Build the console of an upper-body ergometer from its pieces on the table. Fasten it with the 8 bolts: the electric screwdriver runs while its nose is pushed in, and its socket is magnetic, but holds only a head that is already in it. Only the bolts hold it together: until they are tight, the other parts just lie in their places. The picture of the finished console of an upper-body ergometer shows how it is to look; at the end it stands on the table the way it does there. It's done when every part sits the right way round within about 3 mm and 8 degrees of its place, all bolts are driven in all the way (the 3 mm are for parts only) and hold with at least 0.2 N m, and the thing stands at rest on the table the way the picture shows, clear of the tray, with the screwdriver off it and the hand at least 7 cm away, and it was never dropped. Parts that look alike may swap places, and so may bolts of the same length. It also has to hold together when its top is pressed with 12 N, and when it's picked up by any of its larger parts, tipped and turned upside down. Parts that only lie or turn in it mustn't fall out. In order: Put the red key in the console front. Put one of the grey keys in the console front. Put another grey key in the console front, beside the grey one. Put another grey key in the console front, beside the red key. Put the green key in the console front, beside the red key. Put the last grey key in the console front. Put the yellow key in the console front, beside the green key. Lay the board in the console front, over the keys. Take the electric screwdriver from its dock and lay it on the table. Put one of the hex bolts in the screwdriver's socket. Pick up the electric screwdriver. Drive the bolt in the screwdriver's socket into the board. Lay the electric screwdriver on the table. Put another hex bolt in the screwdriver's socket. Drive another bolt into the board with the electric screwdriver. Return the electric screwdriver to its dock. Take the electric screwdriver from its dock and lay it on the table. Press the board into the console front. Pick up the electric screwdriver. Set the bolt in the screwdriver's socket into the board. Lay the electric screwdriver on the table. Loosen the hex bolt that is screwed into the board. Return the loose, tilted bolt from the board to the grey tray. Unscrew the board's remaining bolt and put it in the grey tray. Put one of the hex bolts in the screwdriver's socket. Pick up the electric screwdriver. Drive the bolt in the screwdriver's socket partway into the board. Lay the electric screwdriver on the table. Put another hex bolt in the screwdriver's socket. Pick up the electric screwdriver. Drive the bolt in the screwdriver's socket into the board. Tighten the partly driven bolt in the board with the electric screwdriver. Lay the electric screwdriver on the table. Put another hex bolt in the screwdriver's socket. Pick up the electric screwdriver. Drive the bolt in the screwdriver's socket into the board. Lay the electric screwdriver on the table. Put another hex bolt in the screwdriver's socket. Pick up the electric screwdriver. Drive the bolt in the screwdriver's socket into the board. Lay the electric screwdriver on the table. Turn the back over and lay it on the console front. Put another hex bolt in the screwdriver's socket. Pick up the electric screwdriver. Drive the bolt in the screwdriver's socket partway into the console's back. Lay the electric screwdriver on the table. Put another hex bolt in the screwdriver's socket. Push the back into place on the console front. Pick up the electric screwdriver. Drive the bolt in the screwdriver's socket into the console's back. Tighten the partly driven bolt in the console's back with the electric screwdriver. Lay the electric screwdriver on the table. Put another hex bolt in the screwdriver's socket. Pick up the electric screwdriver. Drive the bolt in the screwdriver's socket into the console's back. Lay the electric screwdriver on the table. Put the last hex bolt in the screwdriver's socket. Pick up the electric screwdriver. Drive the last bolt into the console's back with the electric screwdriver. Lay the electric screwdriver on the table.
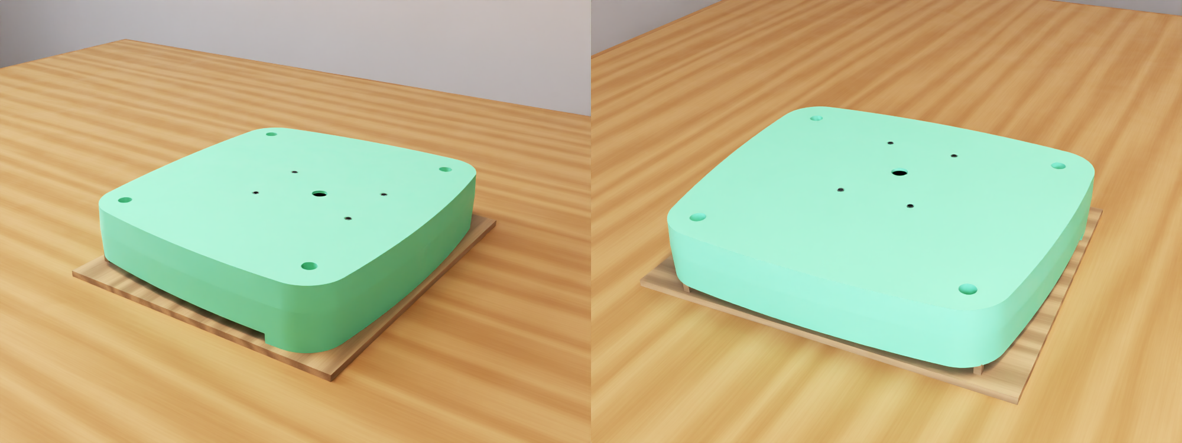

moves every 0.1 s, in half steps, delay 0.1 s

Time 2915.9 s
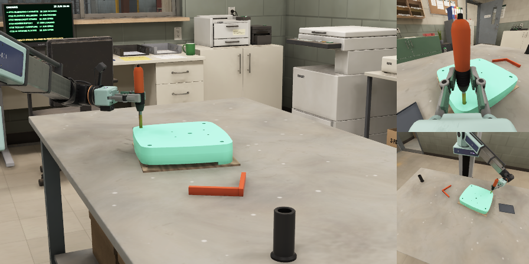C513 R453576692595498470470498405029e392570686

hold
hold
R500506500
hold
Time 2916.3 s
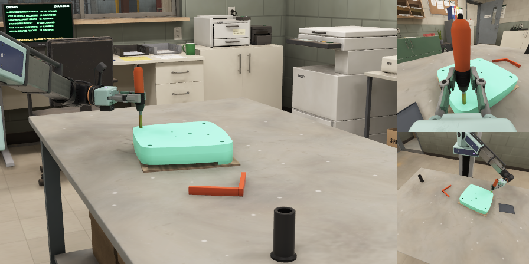C513 R453576692595498470470498405029e392570686

R500504500
hold
hold
R500506500
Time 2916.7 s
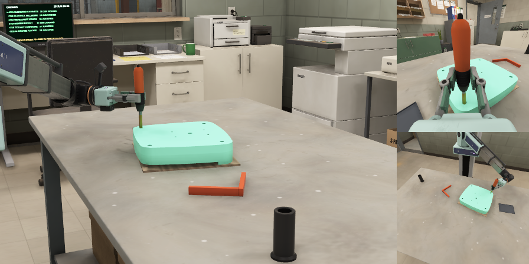C513 R453576692595498470470498405029e392570686

hold
hold
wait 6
R500502500
R500496500
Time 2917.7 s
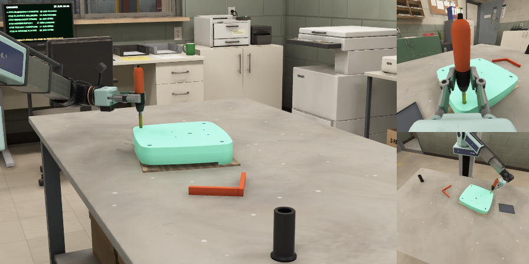C513 R453577692595498470470498405029e392570686

hold
R500498500
hold
hold
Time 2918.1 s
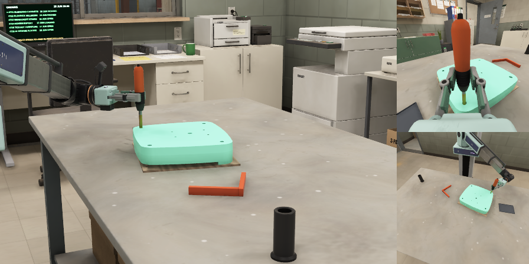C513 R454576692595498470470498405029e392569686

hold
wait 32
R498490501
R499464498
R499438498
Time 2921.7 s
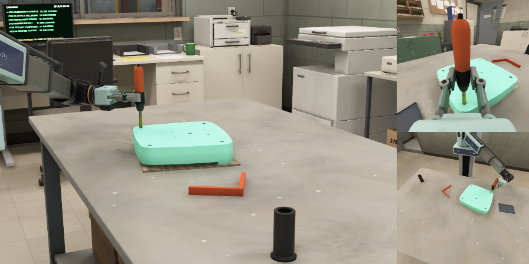C513 R454576692595499470470498405029e392569686

R499430496
R497440499503500501500
R492452501509500507500
R481470501520502518500
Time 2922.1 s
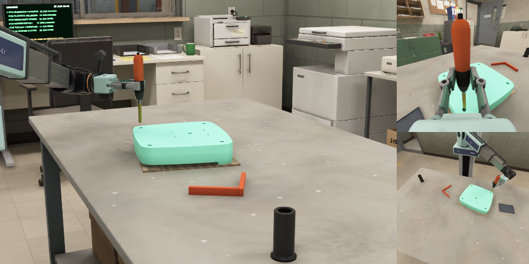C513 R453567692595500470470498405029e392560685

R468502502534502532500
R460534501542504542500
R453552501548508546500
R452558499549512548500
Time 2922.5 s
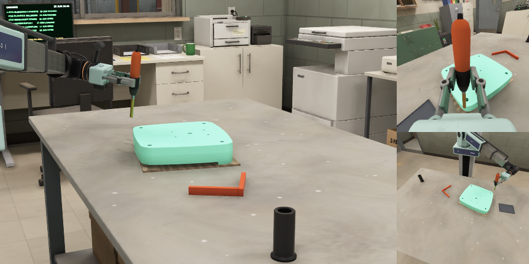C513 R450564692594516470468507405029e389549685

R453558501547514550500
R453558501546516551500
R454556503544520552500
R453558501543522550500
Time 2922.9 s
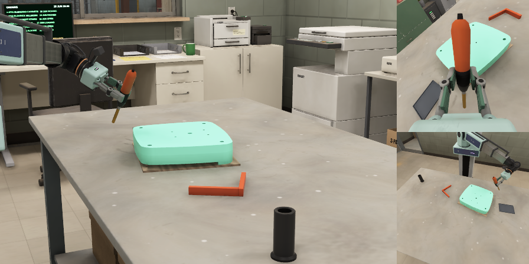C513 R441576692580554474456524414029e389541682

R453558501541524550500
R452558497539526551500
R452558499536528555500
R452560499533530556500
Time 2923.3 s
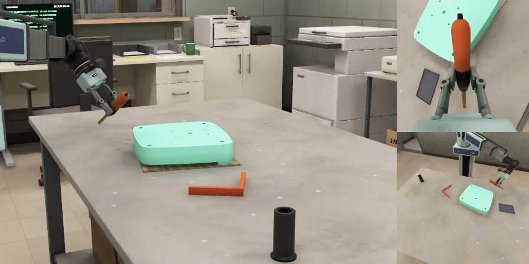C513 R432587692556581481436527428029e393537679

R451560500530530555500
R452558499527532554500
R452556499525530553500
R461552500518526547500
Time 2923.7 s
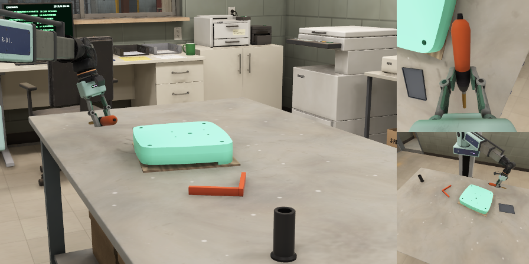C513 R423599692524597491417515446029e401538674

R471552498511518534500
R485550500505512519500
R491550499
R496544500501502504500
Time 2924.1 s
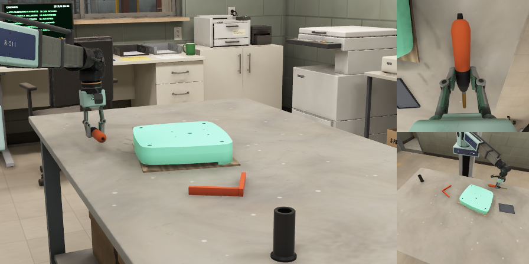C513 R417608692500600498409499458029e408544670

R500534500
R500520500
R500510500
hold
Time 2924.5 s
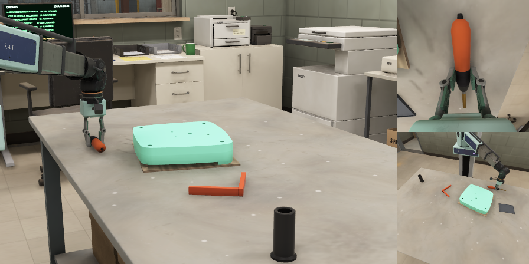C513 R416615692499600498409498459029e408550670

hold
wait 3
R500500500500500500516
hold
hold
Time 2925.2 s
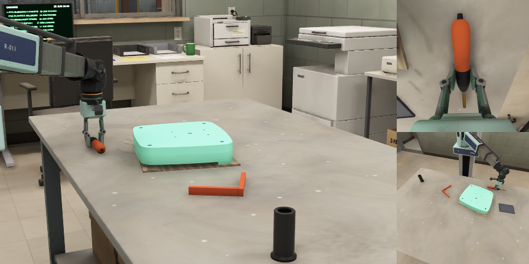C513 R416615692499600498409498459029e408550670

hold
hold
R502486499
R501468497
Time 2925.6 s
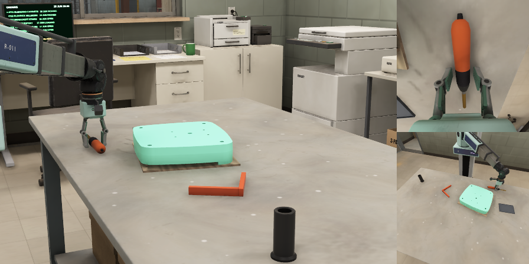C513 R416615692499600498409498459045e408550670

R494438500
R485414506
R466400513
R451398517
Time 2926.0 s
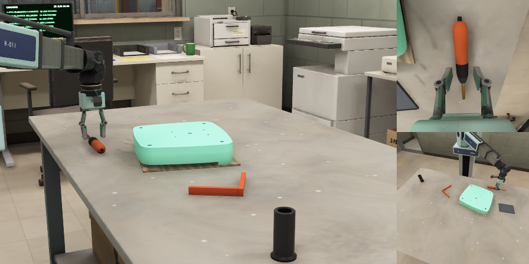C513 R415606692499600498409498459045e407543670

R446412517
R456430513
R473456508
hold
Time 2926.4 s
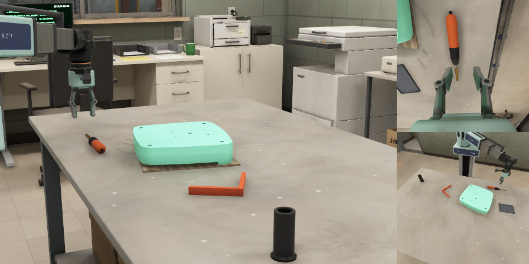C513 R407591694499600498409498458045e400529672

hold
hold
hold
hold
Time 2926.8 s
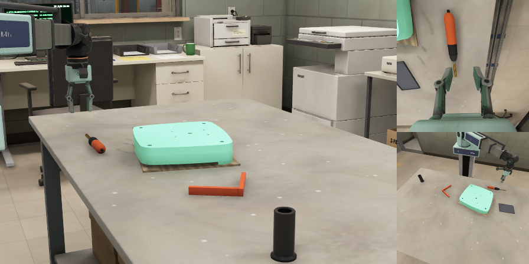C513 R406588695499600498409498458045e399527672

hold
hold
hold
hold
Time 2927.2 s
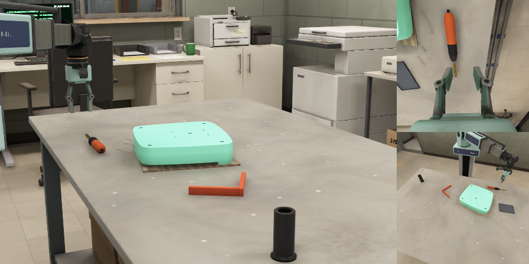C513 R406588695499600498409498458045e399527672

hold
hold
hold
hold
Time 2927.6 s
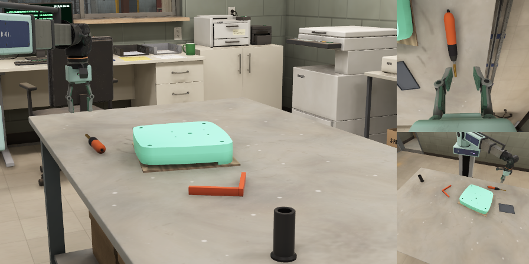C513 R406588695499600498409498458045e399527672

done
